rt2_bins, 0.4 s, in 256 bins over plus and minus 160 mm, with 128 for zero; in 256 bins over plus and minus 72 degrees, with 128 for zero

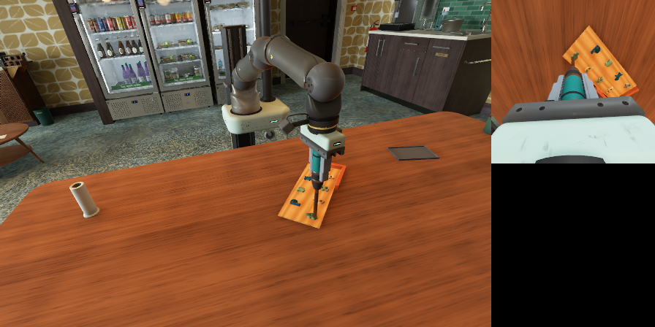R 756 28 166, 0 3 -100, -99 -12 -1, 33. Base. Camera 1218 -241 522, -84 15 -53, 22 97 -8

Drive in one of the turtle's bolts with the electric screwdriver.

0 128 128 125 128 128 128 202 128 128 128
